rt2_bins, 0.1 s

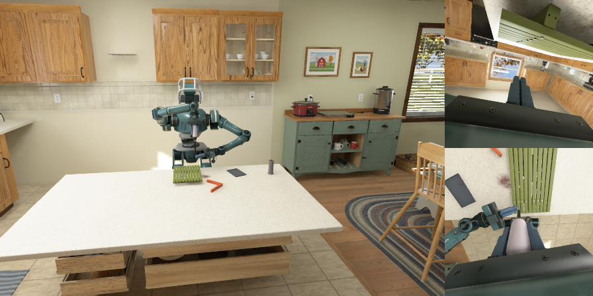R 438 15 1075, 1 0 -100, 18 -98 1, 33. L 436 29 883, 26 -96 -12, 97 26 0, 2. Base. Camera 2499 -86 1568, -95 14 -29, 15 99 0

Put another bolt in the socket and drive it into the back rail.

0 128 128 128 128 128 128 252 128 127 128 128 128 128 255 128 128 128
